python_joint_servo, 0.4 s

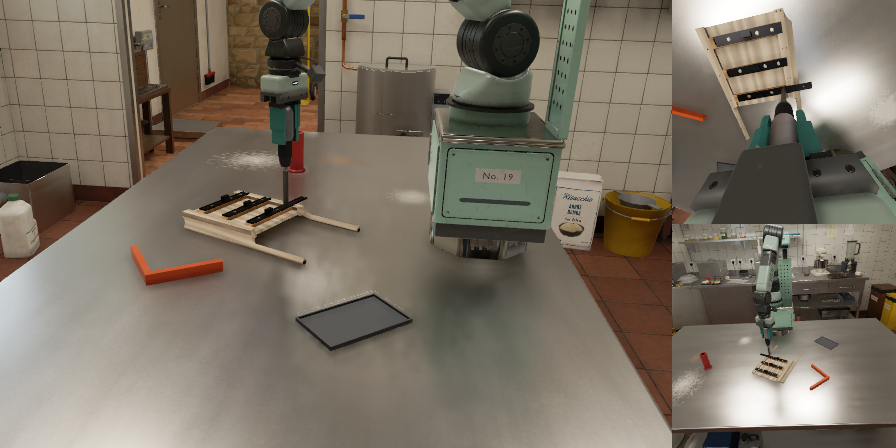R joints -19 32 -25 123 27 31 0, 395 -37 184, -1 1 -100, -43 -90 0, 34. Camera 167 1158 469, 9 -93 -36, -99 -11 3
arm.servo_j([-0.330, 0.563, -0.428, 2.142, 0.473, 0.532, -0.001])
arm.gripper.move(0.034)

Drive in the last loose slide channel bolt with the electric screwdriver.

arm.servo_j([-0.328, 0.574, -0.423, 2.146, 0.478, 0.519, -0.003])
arm.gripper.move(0.000)
